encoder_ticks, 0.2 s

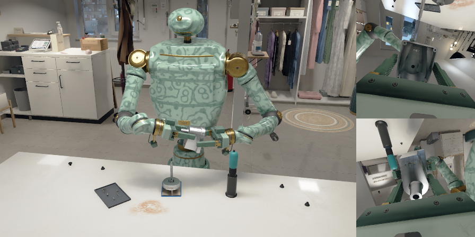R joints 39 9 -34 90 125 -97 -35, 409 71 239, -33 91 -26, -94 -34 0, 61. L joints 3 38 -20 116 128 -46 112, 401 97 212, 34 -94 0, 94 34 -1, 92. Torso joints 342. Base. Camera 1554 244 735, -92 -18 -35, -19 98 0
2487,2145,1665,3074,3469,940,1650,61,2079,2478,1826,3369,3506,1525,3321,92,342,0,0,2048

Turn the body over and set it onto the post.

2487,2145,1665,3074,3470,940,1650,51,2077,2478,1826,3369,3506,1525,3321,52,342,0,0,2048
